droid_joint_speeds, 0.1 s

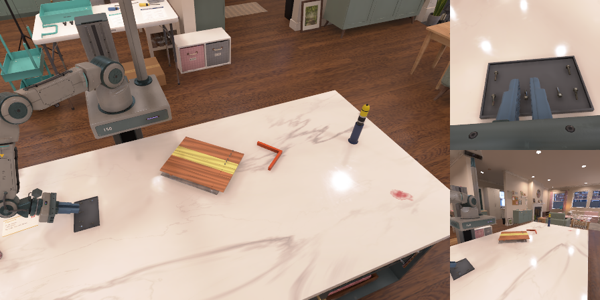R joints 60 78 12 75 -155 -79 -155, 426 -265 39, 5 86 -50, 100 -6 0, 12. Torso joints 601. Base. Camera 1300 31 1047, -66 26 -70, 38 92 -1

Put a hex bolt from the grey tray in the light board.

[0.01, 0.00, 0.00, 0.01, 0.00, 0.00, -0.01, 0.89, -0.001, 0.000, 0.000, 0.00]
